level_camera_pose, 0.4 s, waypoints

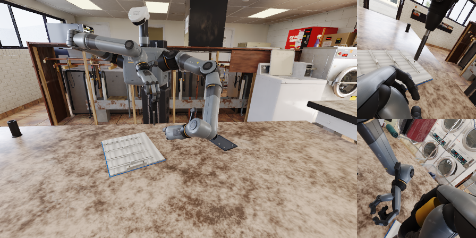R -118 216 779, 4 100 -2, 52 -4 -85, 27, tips 17 27 123, 26 70 125, 6 70 124, -14 42 56. L -20 398 777, -3 55 83, 99 -10 10, 1, tips 18 -34 107, 25 -59 109, 6 -44 75, -13 -40 66. Base. Camera 1245, 1 38 92, 100 -2 0
R470554445504600498552496415027t500500500i500500500m500500500r500500500 L495599444497555583599490510001t500500500i500500500m500500500r500500500 B500500500

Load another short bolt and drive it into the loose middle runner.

R468556442504600497552495415012t504533487i500484495m499484494 L503599444520582553597490478001 B500500501
